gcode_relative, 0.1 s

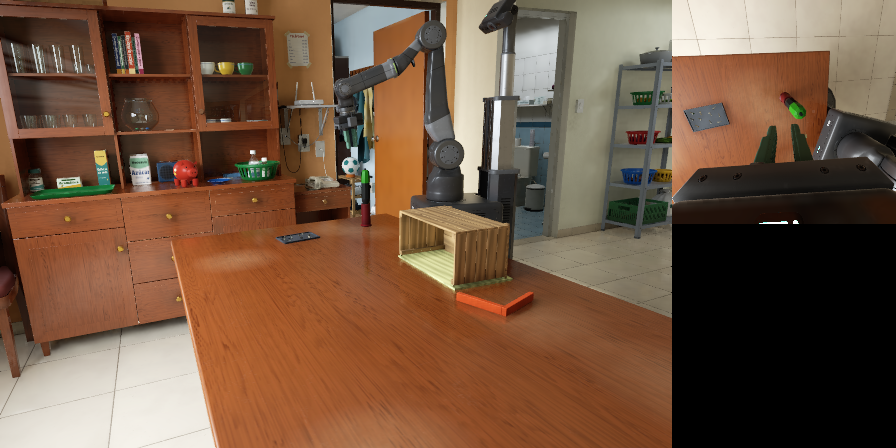R 415 -111 1104, -13 -7 -99, -93 -33 15, 20. Base. Camera 626 1699 1210, -7 -97 -23, -100 8 -3

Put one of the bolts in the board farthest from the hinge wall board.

G91 G1 X8.8 Y-4.8 Z-8.4 A-2.3 B2.4 C6.3 S18.6
